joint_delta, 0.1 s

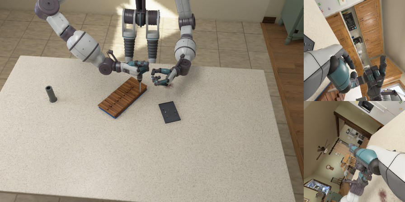R joints 88 33 -127 98 -128 -42 -71, 510 111 248, -57 82 6, 82 57 -5, 0, tips 85 117 98, 32 53 90, 7 51 85. L joints -1 15 -1 102 113 -41 5, 559 123 181, 15 -97 19, -99 -13 8, 1, tips 24 -43 133, 27 -74 136, 9 -54 92. Torso joints 559. Base. Camera 1721 210 1376, -63 -4 -77, -8 100 1

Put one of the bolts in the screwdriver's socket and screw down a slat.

R495498500495500494502500t498501500i500501497m500501496 Lt500500500i500500500m500500500 B500500500
